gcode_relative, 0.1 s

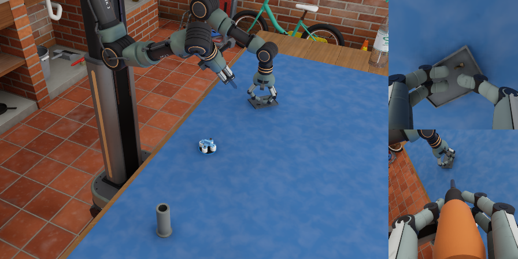R 476 -82 316, 3 66 -75, 86 -40 -31, 21, tips 0 -19 145, 12 20 146, -12 18 146. L 496 266 16, 1 2 -100, -97 -25 -1, 11, tips 0 14 130, 12 -14 131, -12 -13 130. Base. Camera 959 -1062 924, -41 68 -61, 85 52 1

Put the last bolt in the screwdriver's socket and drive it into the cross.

T1 G91 G1 X0.0 Y0.0 Z0.0 A0.0 B0.0 C0.0 S6.4
T2 G91 G1 X-0.9 Y-0.9 Z-0.7 A1.8 B-1.1 C-5.3 S11.1
